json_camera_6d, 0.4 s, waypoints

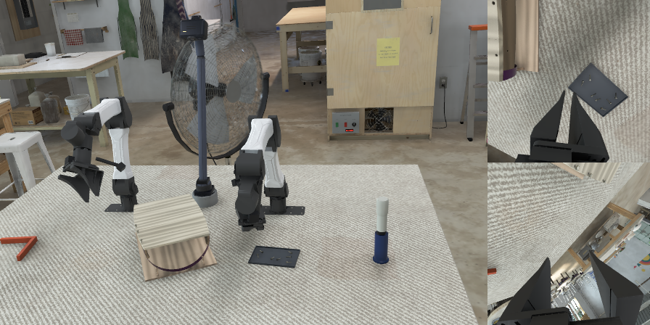R -481 106 1519, 5 92 -39, 66 -33 -68, 69. L 5 202 1483, -6 88 48, 98 -5 21, 14. Camera 852, -8 -92 -37
{"right": {"position": [-0.481, 0.106, 1.519], "rotation": [0.750, 0.226, 0.621, 0.659, -0.328, -0.677], "gripper": 0.069}, "left": {"position": [0.005, 0.202, 1.483], "rotation": [-0.206, -0.477, 0.855, 0.977, -0.050, 0.207], "gripper": 0.014}}

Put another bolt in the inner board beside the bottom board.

{"right": {"position": [-0.481, 0.106, 1.519], "rotation": [0.750, 0.224, 0.622, 0.659, -0.326, -0.677], "gripper": 0.069}, "left": {"position": [0.057, 0.254, 1.528], "rotation": [-0.481, -0.622, 0.618, 0.875, -0.298, 0.381], "gripper": 0.014}}
